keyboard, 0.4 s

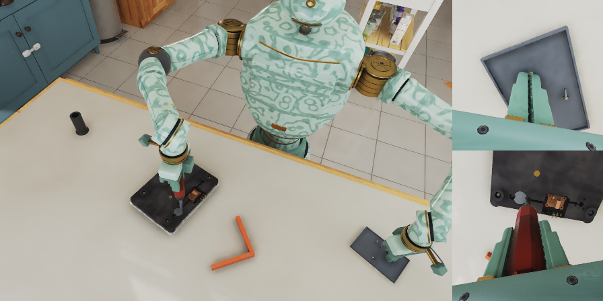R -102 730 473, 0 100 0, 22 0 98, 30. L 532 896 334, 0 100 0, -99 0 -17, 2. Base. Camera 1671, 3 78 63, 100 -4 0

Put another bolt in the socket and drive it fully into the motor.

R> x10 L> a24 r44 w10 e4 j2 z3
